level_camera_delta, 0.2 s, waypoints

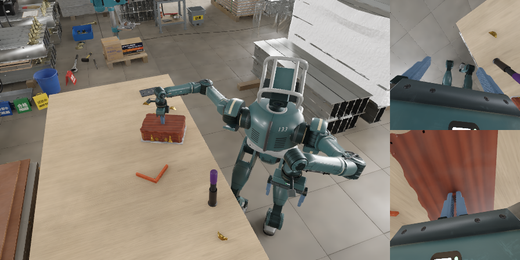R -221 1082 1366, -1 100 -1, 12 1 99, 8. L 326 889 643, 0 100 0, -90 0 44, 110. Base. Camera 1185, -1 65 76, 100 2 0

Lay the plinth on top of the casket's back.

R509500511502500498493 L500500500 B500500500
